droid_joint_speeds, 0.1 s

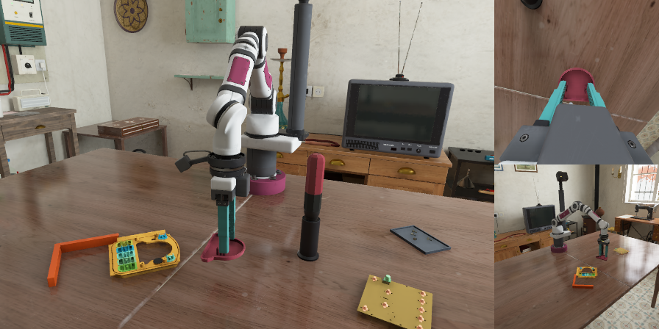R joints -12 51 73 -17 65 -108, 496 103 81, 1 1 -100, 98 20 1, 42. Camera 1018 343 416, -89 -34 -30, -37 93 2

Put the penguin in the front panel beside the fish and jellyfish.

[0.37, -0.15, 0.27, 0.05, -0.17, -0.98, 0.52]
